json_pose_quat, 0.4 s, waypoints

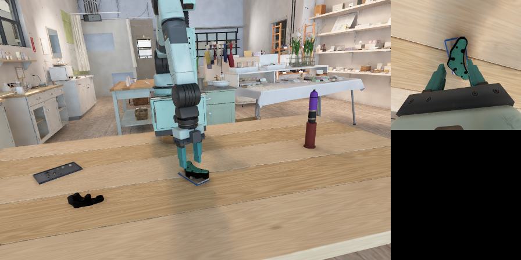R 433 -20 61, 0 0 -100, -44 90 0, 51. Camera 1149 -133 392, -94 18 -29, 20 98 -6
{"arm": {"position": [0.433, -0.020, 0.061], "rotation": [0.000, 0.226, -0.974, -0.001], "gripper": 0.051}}

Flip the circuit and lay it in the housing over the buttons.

{"arm": {"position": [0.434, -0.019, 0.044], "rotation": [-0.001, 0.226, -0.974, -0.001], "gripper": 0.048}}
